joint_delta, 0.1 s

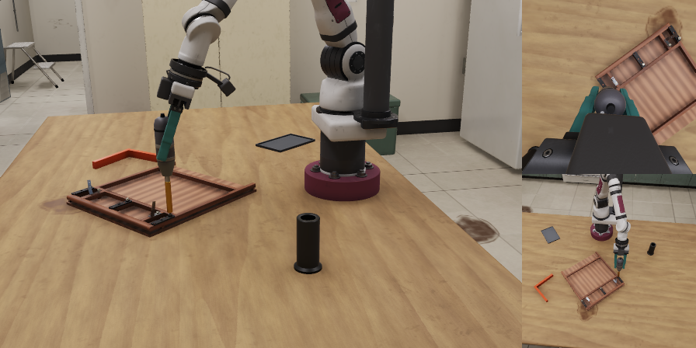R joints -25 18 117 -27 31 33, 392 146 918, 35 0 -94, 1 -100 0, 35. Camera 360 1285 1254, -13 -94 -33, -99 14 -2

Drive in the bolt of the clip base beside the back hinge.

R499505507491487517465
